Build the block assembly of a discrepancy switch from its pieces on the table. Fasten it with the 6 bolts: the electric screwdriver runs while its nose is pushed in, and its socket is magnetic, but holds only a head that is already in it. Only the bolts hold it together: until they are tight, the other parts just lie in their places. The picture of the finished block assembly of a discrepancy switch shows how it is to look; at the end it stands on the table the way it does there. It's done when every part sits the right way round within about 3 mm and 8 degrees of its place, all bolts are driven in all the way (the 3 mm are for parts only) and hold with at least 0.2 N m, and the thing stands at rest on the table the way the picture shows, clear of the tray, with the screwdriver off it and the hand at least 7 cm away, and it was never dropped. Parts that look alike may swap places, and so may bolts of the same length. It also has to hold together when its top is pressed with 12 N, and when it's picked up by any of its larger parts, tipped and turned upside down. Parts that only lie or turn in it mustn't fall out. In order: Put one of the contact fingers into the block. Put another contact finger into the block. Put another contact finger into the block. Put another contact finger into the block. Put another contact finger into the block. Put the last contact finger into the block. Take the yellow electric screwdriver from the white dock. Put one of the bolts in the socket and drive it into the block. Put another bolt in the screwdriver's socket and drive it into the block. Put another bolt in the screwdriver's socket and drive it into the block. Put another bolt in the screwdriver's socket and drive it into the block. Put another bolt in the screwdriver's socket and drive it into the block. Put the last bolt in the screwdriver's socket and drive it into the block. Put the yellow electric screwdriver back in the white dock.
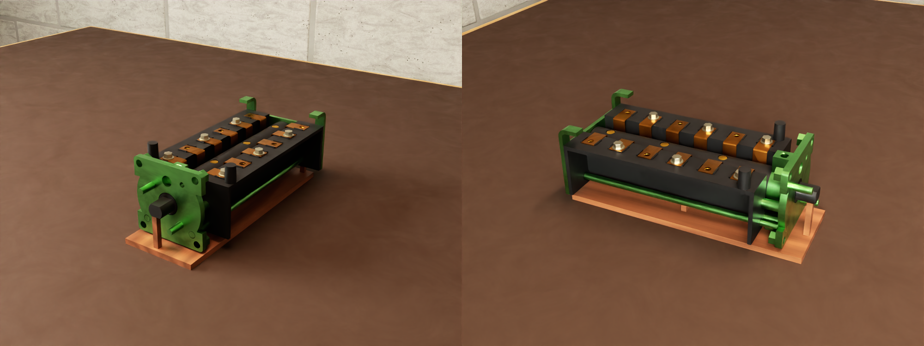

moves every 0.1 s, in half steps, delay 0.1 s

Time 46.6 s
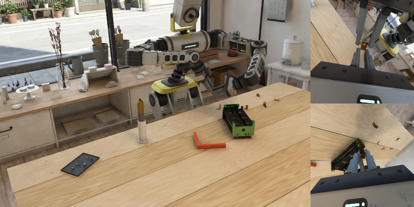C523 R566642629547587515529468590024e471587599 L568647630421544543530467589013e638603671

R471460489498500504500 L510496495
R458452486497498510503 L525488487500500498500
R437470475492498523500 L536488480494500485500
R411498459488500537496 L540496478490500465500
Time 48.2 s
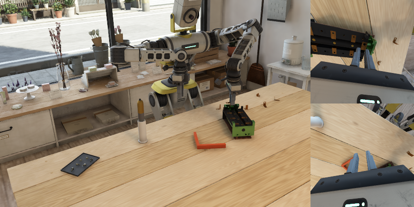C523 R524645611500600500536500593023e452585606 L591660618503599512496488599013e625573665

hold
hold
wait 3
L500504500
L500512502500500502500
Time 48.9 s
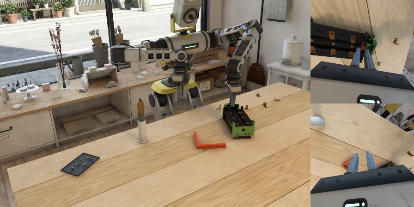C523 R524645611500600500536500593023e452585606 L592662618503599512496488599013e626574665

L502520502
L504524502
L502524500
L500522502
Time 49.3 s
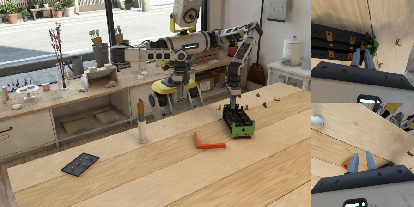C523 R524645611500600500536500593023e452585606 L592666618502599512496488599013e626576664

L498520500500500498500
L498516500499500494500
L498512500499500490500
L498508500499500488500
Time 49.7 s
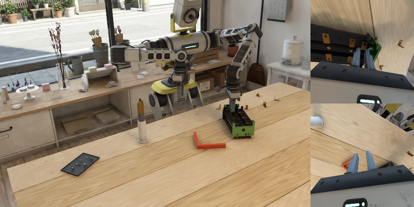C523 R524645611500600500536500593023e452585606 L592670618505599512496488599013e625578663

L498506500501500492500
L498504500502500496500
L498502498
L498500496
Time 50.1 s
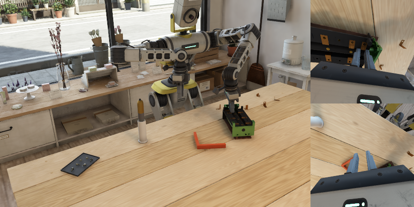C523 R524645611500600500536501593023e452585606 L592671618510599512495488599013e622578661

hold
hold
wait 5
L498500498500500502515
L498500498500500502504
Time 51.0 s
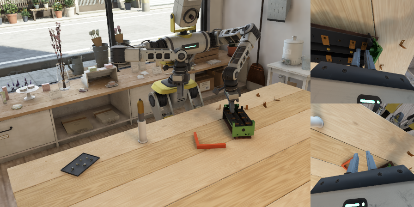C523 R524645611500600500536500593023e452585606 L592671618510599512495488599013e622578661

L500500496498500500500
L500496502
L500488502e498486502
L500478500
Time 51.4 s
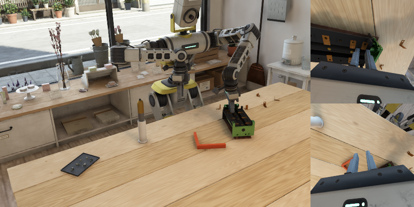C523 R524645611500600500536500593023e452585606 L591670618510599512495489599017e622578661

L498474500
L498470502
L500470502
L500482500
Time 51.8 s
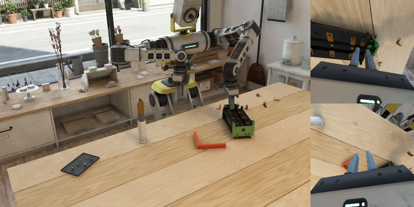C523 R524645611500600500536500593023e452584606 L591664618510599512495489599017e622574662

hold
hold
hold
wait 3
L502504500494500503500
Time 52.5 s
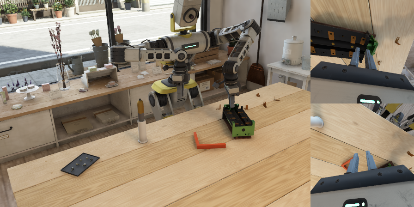C523 R524645611500600500536500593023e452584606 L591663618510599512495489599017e622573663

L502508500485500506500
L500510500483500506500
L500510500486500503500
L500512500
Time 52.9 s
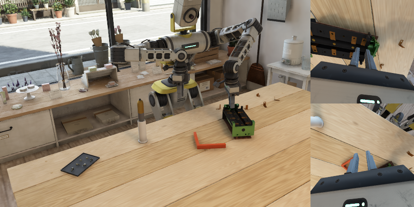C523 R524644611500600500536500593023e452584606 L591665618507600502496498600017e625572665

L502512500498500500500
hold
L500502500
hold
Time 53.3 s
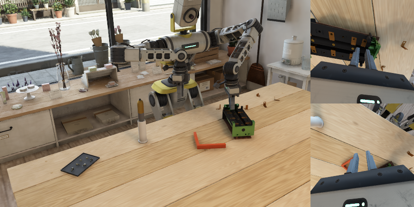C523 R524645611500600500536500593023e452584606 L592666618507600500496500600017e626573665

hold
hold
hold
hold
L500500498
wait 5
L500502500
L500508500
L500512500
